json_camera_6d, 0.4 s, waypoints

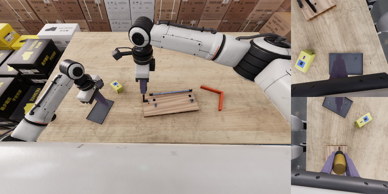R -11 -46 540, 0 52 85, 1 -85 52, 34. L -219 40 625, 17 54 83, -20 84 -51, 0. Base. Camera 600, 0 -52 -86
{"right": {"position": [-0.011, -0.046, 0.540], "rotation": [-1.000, -0.014, 0.006, 0.015, -0.854, 0.520], "gripper": 0.034}, "left": {"position": [-0.219, 0.040, 0.625], "rotation": [0.965, 0.077, -0.251, -0.199, 0.840, -0.505], "gripper": 0.000}, "base": [0.000, 0.000, 0.000]}

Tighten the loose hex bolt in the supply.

{"right": {"position": [-0.011, -0.046, 0.540], "rotation": [-1.000, -0.015, 0.005, 0.015, -0.854, 0.520], "gripper": 0.024}, "left": {"position": [-0.220, 0.040, 0.625], "rotation": [0.965, 0.077, -0.251, -0.199, 0.840, -0.505], "gripper": 0.002}, "base": [0.000, 0.000, -0.001]}
